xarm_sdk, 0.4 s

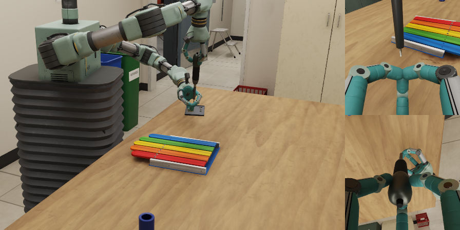R 535 58 1083, -3 21 -98, -55 81 19, 28, tips 0 -26 144, 18 9 143, -18 10 143. L 526 103 863, 34 -88 -34, -79 -46 40, 0, tips 0 7 133, 6 -3 133, -7 -4 133. Base. Camera 621 -1565 1421, -10 94 -34, 99 12 2
right.set_servo_cartesian([535.2, 58.5, 1083.1, 169.0, 5.1, -146.9])
right.set_gripper_position(169)
right.move_thumb(0.0, -25.5, 144.2)
right.move_index(18.0, 9.2, 143.2)
right.move_middle(-18.4, 9.7, 143.4)
left.set_servo_cartesian([526.4, 103.0, 862.9, 130.6, -58.2, -14.8])
left.set_gripper_position(0)
left.move_thumb(0.0, 7.3, 133.2)
left.move_index(6.1, -3.4, 132.7)
left.move_middle(-7.1, -4.0, 133.4)
base.move(0.0, 0.0, 0.0)

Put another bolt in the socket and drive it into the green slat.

right.set_servo_cartesian([535.1, 58.4, 1084.1, 168.9, 5.1, -146.9])
right.set_gripper_position(79)
right.move_thumb(-1.0, -9.4, 136.7)
right.move_index(5.9, 0.2, 136.2)
right.move_middle(-3.1, -2.9, 133.7)
left.set_servo_cartesian([526.3, 103.0, 863.0, 130.6, -58.2, -14.8])
left.move_thumb(0.0, 5.5, 132.2)
left.move_index(4.4, -2.8, 131.8)
left.move_middle(-3.5, -1.9, 131.0)
base.move(0.1, -0.2, 0.0)
